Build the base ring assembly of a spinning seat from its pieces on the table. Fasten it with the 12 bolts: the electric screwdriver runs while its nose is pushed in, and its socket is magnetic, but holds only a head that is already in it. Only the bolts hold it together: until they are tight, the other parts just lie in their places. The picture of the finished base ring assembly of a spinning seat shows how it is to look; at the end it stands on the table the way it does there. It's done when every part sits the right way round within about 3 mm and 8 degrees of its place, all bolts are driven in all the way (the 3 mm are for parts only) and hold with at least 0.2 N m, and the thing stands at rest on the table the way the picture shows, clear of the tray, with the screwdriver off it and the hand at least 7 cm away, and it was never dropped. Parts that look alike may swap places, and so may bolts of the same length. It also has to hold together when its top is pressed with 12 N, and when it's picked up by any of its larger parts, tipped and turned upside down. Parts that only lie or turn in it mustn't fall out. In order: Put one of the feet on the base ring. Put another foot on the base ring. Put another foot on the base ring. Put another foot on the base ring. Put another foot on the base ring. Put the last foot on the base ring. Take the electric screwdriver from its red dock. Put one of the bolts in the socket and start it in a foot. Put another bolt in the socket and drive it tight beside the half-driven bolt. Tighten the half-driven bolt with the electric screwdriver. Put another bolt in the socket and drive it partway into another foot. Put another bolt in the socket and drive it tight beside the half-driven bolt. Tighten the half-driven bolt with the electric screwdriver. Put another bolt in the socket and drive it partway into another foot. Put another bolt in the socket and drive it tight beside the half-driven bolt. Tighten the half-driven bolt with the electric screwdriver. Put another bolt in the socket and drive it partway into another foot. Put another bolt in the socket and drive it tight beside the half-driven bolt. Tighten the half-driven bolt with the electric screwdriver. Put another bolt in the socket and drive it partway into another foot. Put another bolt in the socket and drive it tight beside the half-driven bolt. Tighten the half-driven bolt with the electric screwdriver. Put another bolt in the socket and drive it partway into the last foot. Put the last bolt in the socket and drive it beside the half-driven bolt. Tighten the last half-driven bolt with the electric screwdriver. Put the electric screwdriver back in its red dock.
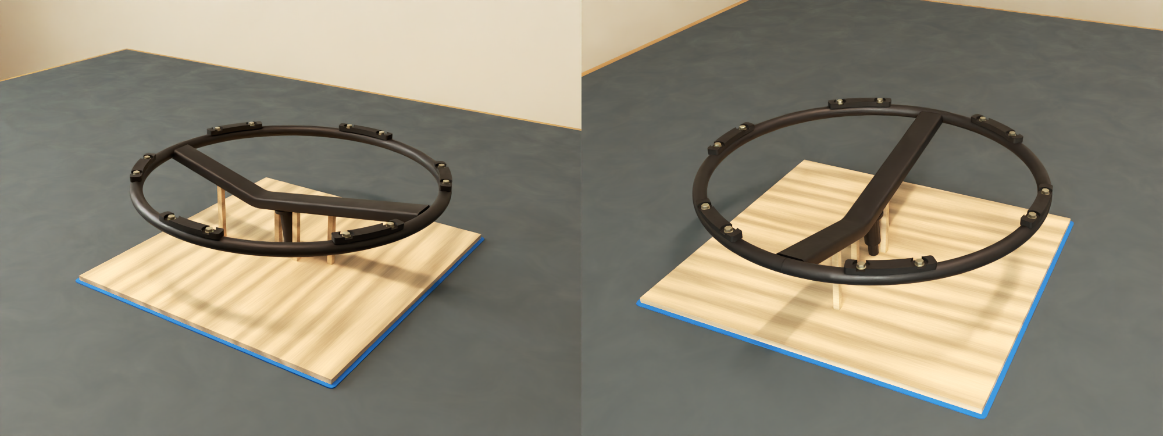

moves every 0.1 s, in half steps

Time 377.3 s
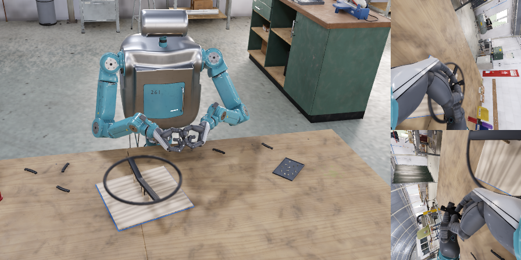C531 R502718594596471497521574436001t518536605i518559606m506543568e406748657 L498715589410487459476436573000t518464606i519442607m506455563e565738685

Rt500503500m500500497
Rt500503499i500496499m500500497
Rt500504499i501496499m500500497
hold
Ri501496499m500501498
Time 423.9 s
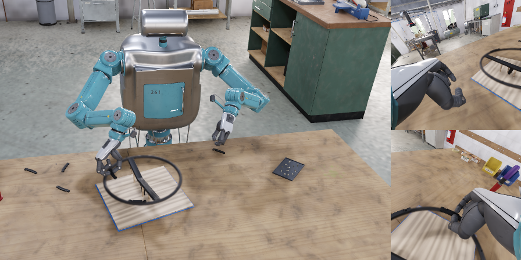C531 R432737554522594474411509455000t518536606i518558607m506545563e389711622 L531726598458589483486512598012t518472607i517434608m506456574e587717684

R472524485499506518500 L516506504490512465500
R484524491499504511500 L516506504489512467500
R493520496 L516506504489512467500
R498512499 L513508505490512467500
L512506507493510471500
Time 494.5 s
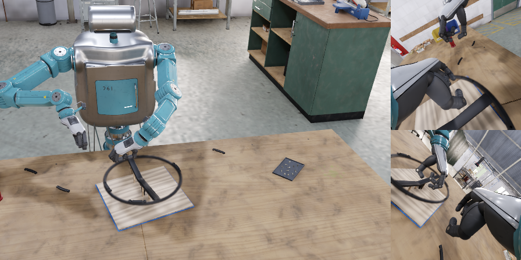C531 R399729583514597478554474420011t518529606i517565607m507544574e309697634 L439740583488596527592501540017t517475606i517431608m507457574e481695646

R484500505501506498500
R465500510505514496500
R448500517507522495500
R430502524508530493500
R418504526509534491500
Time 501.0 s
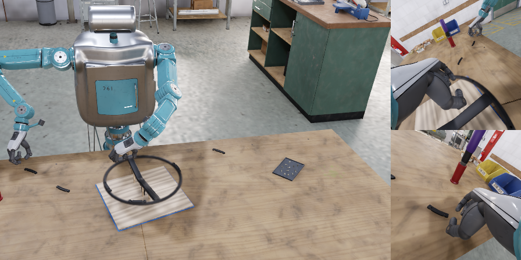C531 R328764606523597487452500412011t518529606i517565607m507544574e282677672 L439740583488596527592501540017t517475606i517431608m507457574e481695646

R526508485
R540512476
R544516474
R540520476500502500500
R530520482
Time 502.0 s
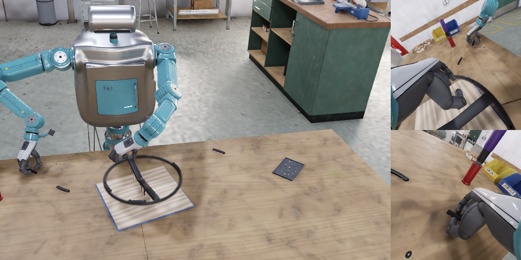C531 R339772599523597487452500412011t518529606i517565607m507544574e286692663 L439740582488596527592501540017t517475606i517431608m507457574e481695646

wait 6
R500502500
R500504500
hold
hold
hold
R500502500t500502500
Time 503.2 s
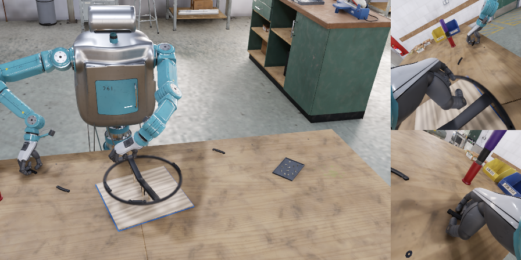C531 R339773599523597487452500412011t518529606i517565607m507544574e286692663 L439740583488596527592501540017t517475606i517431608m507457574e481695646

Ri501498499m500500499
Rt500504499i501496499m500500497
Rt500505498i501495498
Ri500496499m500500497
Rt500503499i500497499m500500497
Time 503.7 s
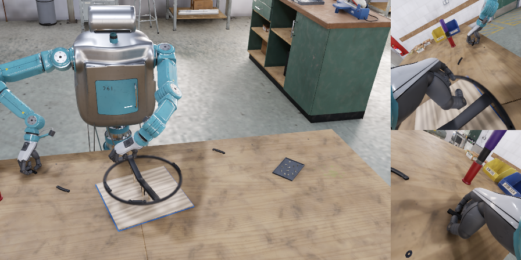C531 R339773599523597487452500412004t518534604i518561606m507544571e286692663 L439740583488596527592501540017t517475606i517431608m507457574e481695646

Rt500502500i500497500m500500497
R500502500t500502500m500500497
R500504500t500502500i500498500m500500497
Rt500503500i500497500m500500497
Rm500500497
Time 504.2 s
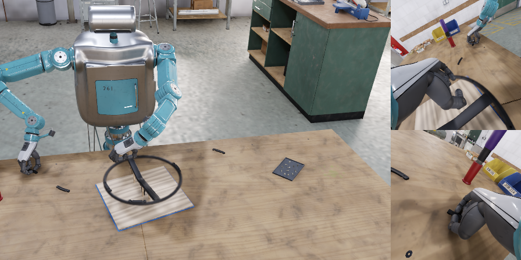C531 R339773599523597487452500412000t518536604i518559606m507544566e286692663 L439740583488596527592501540017t517475606i517431608m507457574e481695646

Rt501504499i501496499m500500497
hold
Rm500501498
Rt500504499
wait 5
Ri500496498
Re499520515
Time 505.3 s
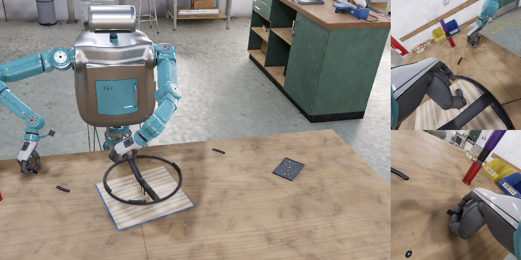C531 R339773599523597487452499412001t518536605i519558607m507545563e286692663 L439740583488596527592501540017t517475606i517431608m507457574e481696646

hold
R497504501500500500500
hold
hold
hold
R500504500
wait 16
Ri501495498
hold
hold
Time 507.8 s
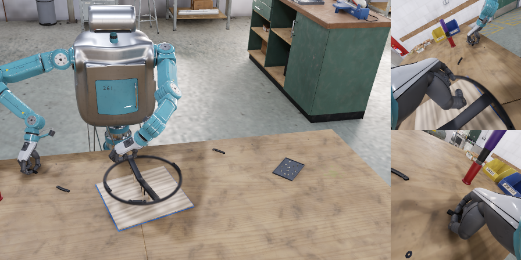C531 R339773599523596487452499412001t518536605i519558607m507545563e286694665 L439740583488596527592501540017t517475606i517431608m507457574e480695646

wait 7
R499500502 L500500504504498502500
R499492502 L498500512506494506500t500498500i500503499
R504480500501500498500 L497498523509488512500i500502499m500500499
R512466499500500496500t501505498 L498498533514484517500t501496499i501504498m500500497
R527460501502500488500 L500498543517480518500t501495498i501505498
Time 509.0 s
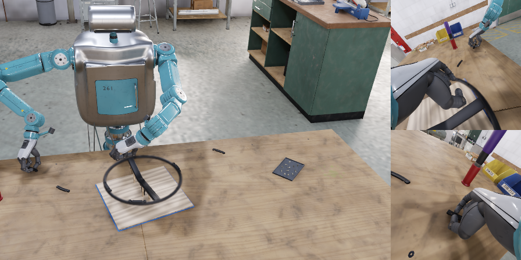C531 R340769599524596487452500412001t518536606i519558607m507545563e285692665 L438739587478592532588505547013t517473606i517433607m507456573e488703649

R541458500503500481500 L499500547521478520500m500500497
R561460501505500473500t500505498 L499500547522476523500t500496499i500503499m500500497
R575464500506498467500 L499500545523476524500t499503502i499497502m500500503
R583466502507498463500 L499500545523476524500m500500502
R584466505508500461500 L497500544522476523500m500500504
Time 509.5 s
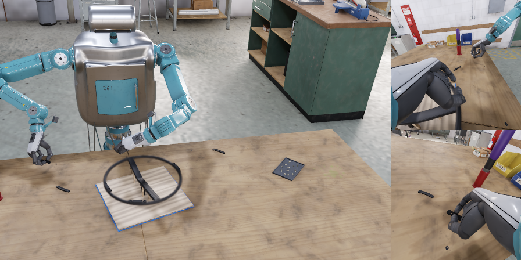C531 R358758600548588492454517413000t518536606i519558607m507545563e286693663 L437738600453578540574510567011t517471606i517435607m507457573e499719661

R586466505508500461500 L498500542522476523500
R582466504507500463500 L499502540523478524500
R580466504507500463500 L501502537523478524500
R580466504507498463500 L501500532522476523500
R580468504508498461500 L500500530522476523500
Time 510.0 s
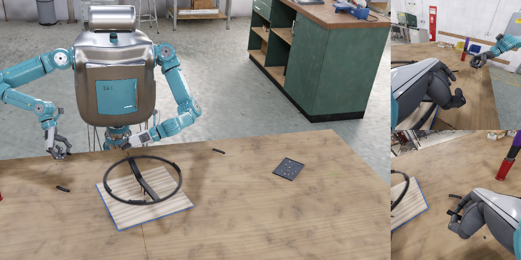C531 R381748602575566498464537414000t518536606i519558607m507545563e290700659 L435738610429557541555509583013t517473606i517434608m507457574e505731676

R580468504508500461500e522532480 L500500530522476523500e519530553
R581468505507500463500 L502500526522476523500
R584466505507500463500 L503500524522478523500
R583466502507500463500 L503500520522478523500
R584466500507500463500 L502502517523476521500
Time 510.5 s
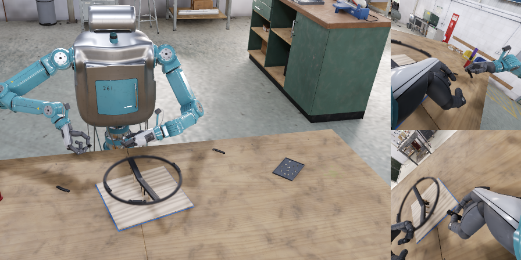C531 R403738603593537502481553418000t518536606i519558607m507545563e298711654 L435736616411533532534501594013t517473606i517434608m507457574e509738690

R585470503507498463500 L501502514523476521500
R587472504508498461500 L503500511522476523500
R585472503508500461500e560560489 L505500507522476523500
R583472502507500463500 L504500505522476523500
R576472502506500467500 L504500500522476523500
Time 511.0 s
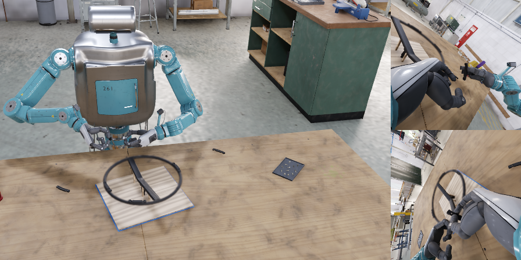C531 R427729604600502505502562422000t518536606i519558607m507545563e313727651 L436735618401508515514486598013t517473606i517434608m507457574e508743703

R564476503505502473500 L505500498522476523500
R546484504503502481500 L506500497522476523500
R529490502502500488500 L506500494520476522500
R513496500501500494500 L504500493520476522500
L505500491522476523500
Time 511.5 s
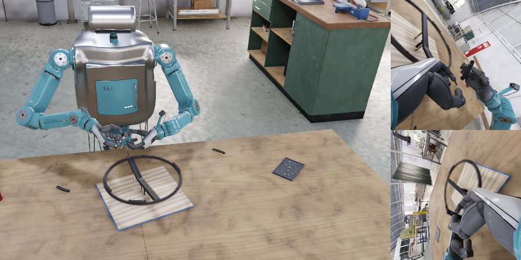C531 R438724605599486504512564424000t518536606i519558607m507545563e324735651 L437734616401487492497469595013t517473606i517434608m507457574e505747712

L505500491523476521500
L506500489523476521500
L506498489519478519500
L504498488516482518500
L503500490511486513500
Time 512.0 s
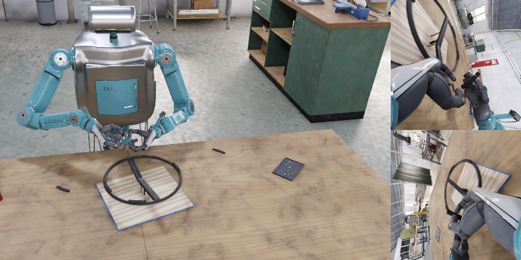C531 R438724605599486504512564424000t518536606i519558607m507545563e324735651 L439734612409472469486450586013t517473606i517434608m507457574e498750717

L503500495509492509500
L503500499504496505500
L500500500
hold
hold
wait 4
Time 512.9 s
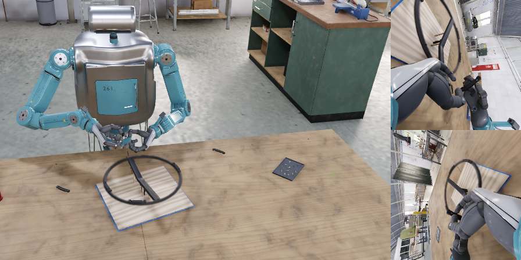C531 R438724605599486504512564424000t518536606i519558607m507545563e324735651 L440734611412469464485447583013t517473606i517434608m507457574e494751718

Rt500506497
hold
hold
hold
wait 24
Rt501506497
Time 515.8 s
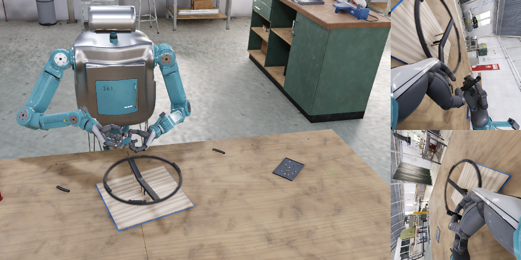C531 R438724605599486504512564424000t518536606i519558607m507545563e324735651 L440734611412469464485447583013t517473606i517434608m507457574e494751718

hold
hold
hold
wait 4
L497494496
L491486491499498502500
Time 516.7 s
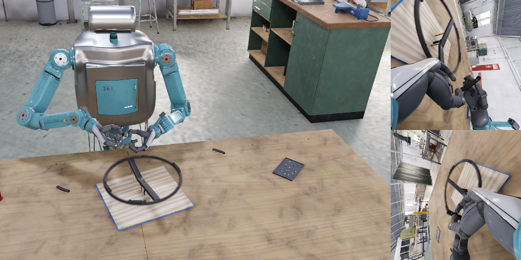C531 R438724605599486504512564424000t518536606i519558607m507545563e324735651 L439733611412470464485447583013t517473606i517434608m507457574e494751718

L483478486498496504500
L477476483498496504500
L476480485
L479486489499500502500e486502483
L484492491e500498487
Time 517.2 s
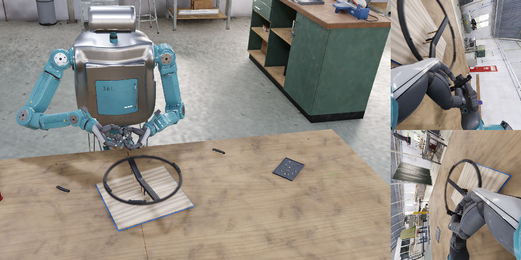C531 R437724605599486504512564424000t518536606i519558607m507545563e324735651 L434728607413467463484448584013t517473606i517434608m507457574e487753714

L489496494e506498489
hold
hold
hold
Ri501496498 L500500500t501495500i501505500
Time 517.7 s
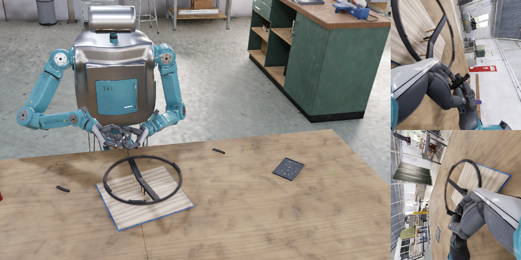C531 R438724605599486504512564424000t518536606i519558607m507545563e324735652 L433727607413467463484448584013t517473606i517434608m507457574e488752713

Lt500498499i500502499m500500499
Lt501496499i501504499m500500497
Lt501495498i501504498
Ri500495498 Lm500500497
Lt500496499i500503499m500500497
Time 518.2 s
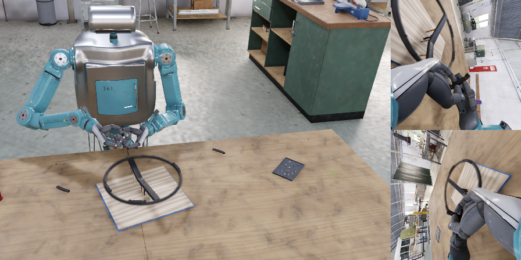C531 R438724605599486504512564424000t518537606i518558608m507545563e324735651 L433727607413467463484448584003t518466605i519440606m507457571e488752713

Lt500497500i500503500m500500497
Lt500498500m500500497
Lt500497499i500503499m500500497
Lt500497499i500504499m500500497
Lt500497499i501504499m500500497
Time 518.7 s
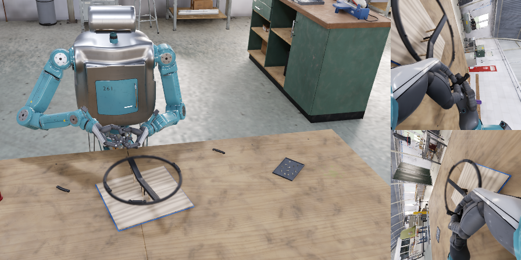C531 R437724605599486504512564424000t518537606i518558608m507545563e324735652 L433727607413467463484448584000t518464605i518442607m507457566e488752713

Lt500496499m500500497
Li501504498m500499498
hold
Li500505498m500499499
hold
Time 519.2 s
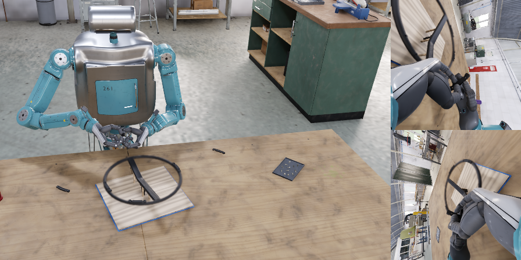C531 R437724605599486504512564424000t518537606i518558608m507545563e324735651 L433727607413467463484448584000t518464606i518442607m507455563e488752713

Li501505498
Lt500495498
hold
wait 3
Rt500505497
hold
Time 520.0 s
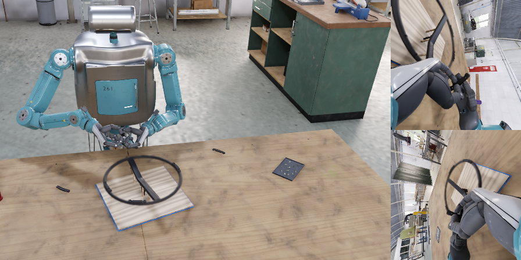C531 R437724605599486504512564424000t518536606i518558608m507545563e324735651 L433727607413467463484448584000t518463606i519442607m507455563e488752713

hold
hold
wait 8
Ri501495497 Lt501496498
hold
hold
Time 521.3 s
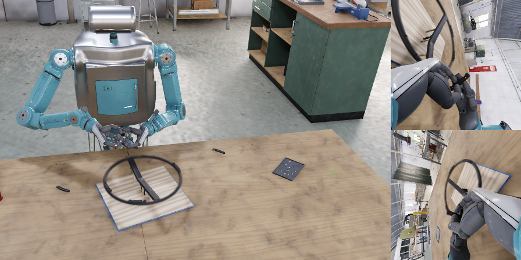C531 R437724605599486504512564424000t518536606i518558608m507545563e324735651 L433727607413467463484448584000t518464606i519442607m507455563e488752713

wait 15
Li501505497
hold
hold
hold
hold
Rt500503499i501497499
Rt500500501i500499500
Rt500499500i500501500
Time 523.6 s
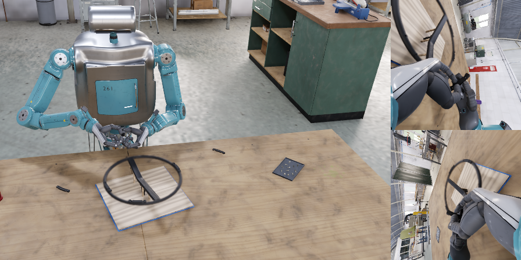C531 R438724605599486504512564424000t518536606i519558608m507545563e324735651 L433727607413467463484448584000t518464606i519442607m507455563e488752713

Rt500498500i500502500
Rt500497501i500503500
Rt500496500i499504500
Rt500494500i499506500m500499504
Rm500499506
